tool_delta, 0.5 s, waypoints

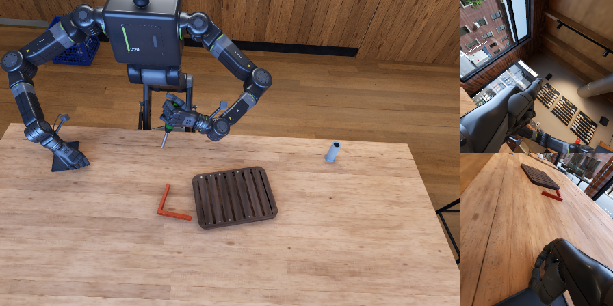R -561 1126 785, 4 98 21, 85 8 -53, 0, tips 19 37 105, 19 54 106, 7 44 65, -10 42 58, -21 41 53. L -186 755 807, -74 -23 63, 50 44 75, 0, tips 65 -95 79, 22 -34 67, 5 -31 64, -11 -27 59, -28 -39 73. Base. Camera 1881, 4 79 61, 100 -6 0

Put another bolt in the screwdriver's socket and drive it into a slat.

R501501491502500491500t500506498i500497499m500500498r500501498l500500499 L500499500500500500500t499499500i500498495m500496494r499498497l500500497 B500500500
